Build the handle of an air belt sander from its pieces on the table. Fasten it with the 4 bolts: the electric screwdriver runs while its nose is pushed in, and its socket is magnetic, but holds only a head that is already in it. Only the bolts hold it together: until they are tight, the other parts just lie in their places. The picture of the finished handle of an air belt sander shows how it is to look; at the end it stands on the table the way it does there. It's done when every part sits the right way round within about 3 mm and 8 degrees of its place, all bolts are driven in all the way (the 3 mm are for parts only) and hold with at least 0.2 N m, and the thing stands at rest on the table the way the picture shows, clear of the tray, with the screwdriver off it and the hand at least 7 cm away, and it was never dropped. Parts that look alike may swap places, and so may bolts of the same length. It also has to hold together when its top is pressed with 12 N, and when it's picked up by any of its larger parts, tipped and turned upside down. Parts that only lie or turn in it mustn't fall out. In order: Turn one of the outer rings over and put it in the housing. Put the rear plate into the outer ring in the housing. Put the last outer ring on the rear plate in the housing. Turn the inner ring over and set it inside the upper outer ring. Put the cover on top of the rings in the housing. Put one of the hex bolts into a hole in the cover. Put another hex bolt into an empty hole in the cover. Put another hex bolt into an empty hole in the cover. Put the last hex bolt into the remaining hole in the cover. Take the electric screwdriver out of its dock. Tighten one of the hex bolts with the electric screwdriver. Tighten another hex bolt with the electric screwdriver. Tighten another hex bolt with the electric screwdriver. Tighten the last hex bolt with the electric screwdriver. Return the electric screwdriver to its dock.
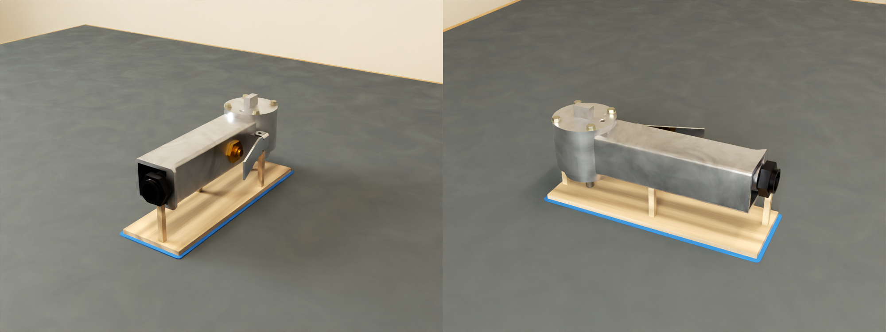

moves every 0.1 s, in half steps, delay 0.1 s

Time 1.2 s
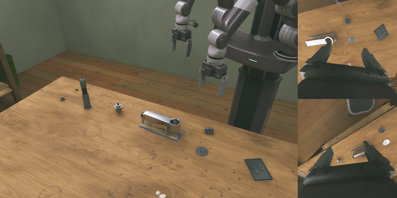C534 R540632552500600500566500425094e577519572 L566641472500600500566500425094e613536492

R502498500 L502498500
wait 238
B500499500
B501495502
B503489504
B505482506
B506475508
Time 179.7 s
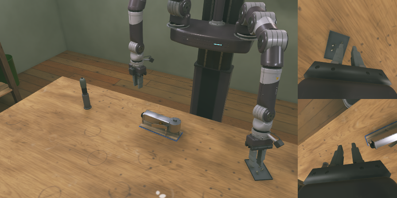C534 R482674537500600500568500427028e490548544 L612701419499595470402494484027e615582465

L517522483497526490500
Re494498494 L509518487500514494500
L504516498502506498500e502528508
Re496500494 L500504496e500516508
L500502502e500510508
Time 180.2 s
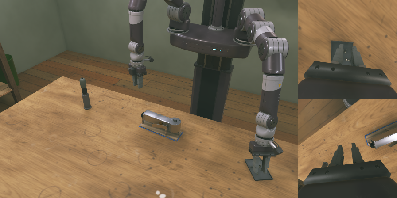C534 R482675537500600500568500427028e491548545 L616707415500595468400500502027e618590465

L500498502e500508508
Le500508508
Le500504508
Le500506508
Le500506508
Le500506508
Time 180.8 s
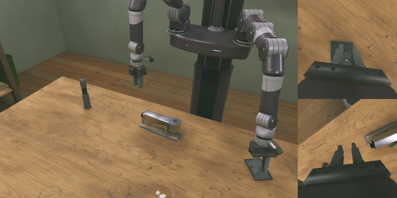C534 R482674537500600500568500427028e491548545 L616707415500595468400500502027e618590465

Le500506508
Le500506508
Le500506508
Le500506508
Le500506508
Le500506508
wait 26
L500498502502498502497
Re500500498 L502502502502496502500
L504504504504494500497
L502502502502492500500
L500508504502492502497
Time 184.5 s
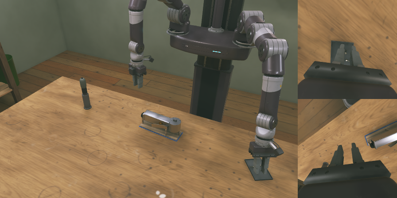C534 R482674537500600500568500427028e491548545 L616708415501595468400500499022e618591465

L502506502502492502500
L504506502502494500497
L502506502
L500508502500500500497
L500508502
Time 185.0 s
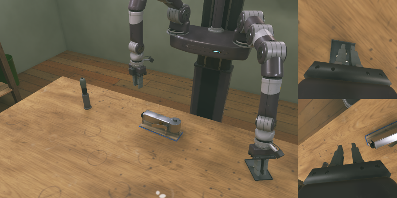C534 R482674537500600500568500427028e491548545 L617710415502595470400500493016e617594465

L500506502
L500504502
L500504502
hold
L500502504
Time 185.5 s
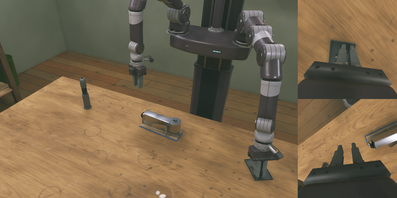C534 R482674537500600500568500427028e491548545 L617713415502595470400500493013e617596465

L500502504
L500498502
hold
hold
hold
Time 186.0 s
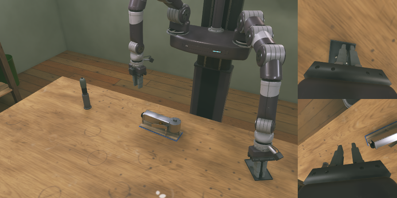C534 R482675537500600500568500427028e491548545 L617713415502595470400500493013e617597465

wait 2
L500498504500500500497
hold
L500498502500500500497
hold
L500498502498500500497
